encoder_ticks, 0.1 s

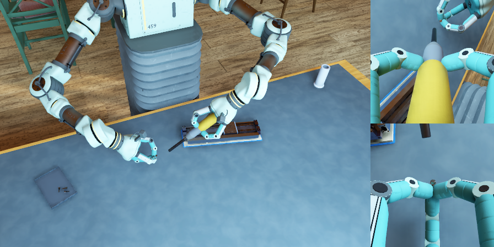R joints 42 50 -53 92 -97 63 -127, 521 -182 47, 20 73 -65, 68 -58 -44, 0, tips 0 -7 133, 6 5 133, -8 5 131. L joints 83 24 -89 75 -76 69 -83, 555 -26 174, -13 -70 -70, -17 -68 71, 25, tips 0 21 132, 18 -9 132, -16 -12 132. Torso joints 346. Base. Camera 1218 -331 986, -63 24 -73, 36 93 0
2522,2617,1441,3092,944,2765,598,0,0,-7,133,6,5,133,-8,5,131,2989,2321,1031,2904,1181,2832,1101,25,0,21,132,18,-9,132,-16,-12,132,346,0,0,2048

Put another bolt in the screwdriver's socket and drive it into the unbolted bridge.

2510,2604,1441,3081,953,2749,518,0,0,-2,129,4,-1,130,-8,4,130,2970,2300,1032,2894,1177,2810,1105,10,1,7,122,-1,6,115,-2,-4,121,346,0,0,2048
